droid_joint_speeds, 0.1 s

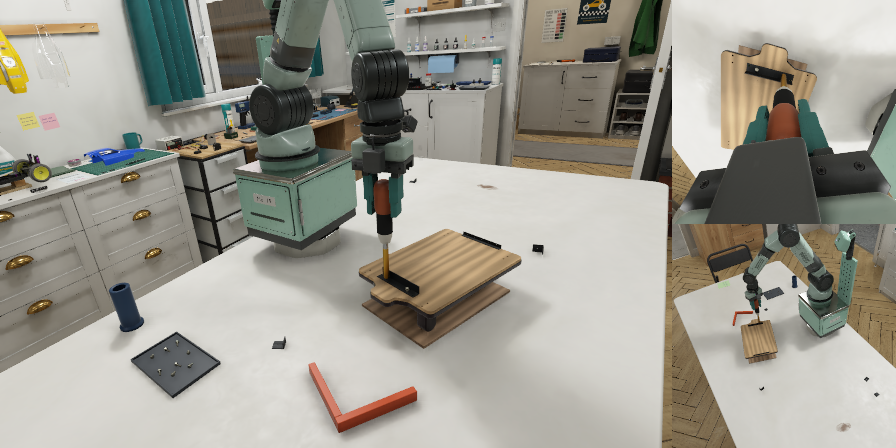R joints 3 25 -23 121 16 37 45, 367 -180 237, 0 1 -100, -99 -14 0, 34. Camera 717 -763 517, -57 71 -41, 80 59 -8

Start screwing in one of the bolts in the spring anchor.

[-0.02, 0.01, 0.00, -0.02, 0.00, 0.01, 0.02, 1.00]
